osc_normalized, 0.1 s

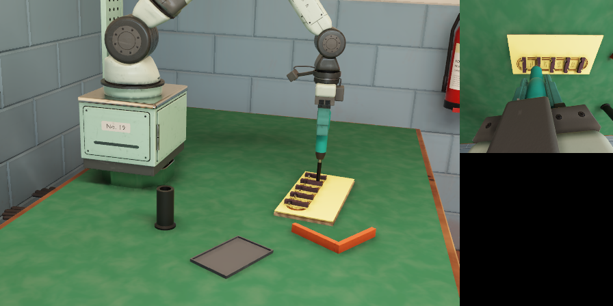R 486 62 170, 1 1 -100, 7 -100 -1, 34. Camera 577 -1385 552, -21 93 -31, 97 24 4

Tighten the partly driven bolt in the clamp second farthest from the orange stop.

[0.000, 0.000, 0.000, 0.000, 0.000, 0.000, 0.99]
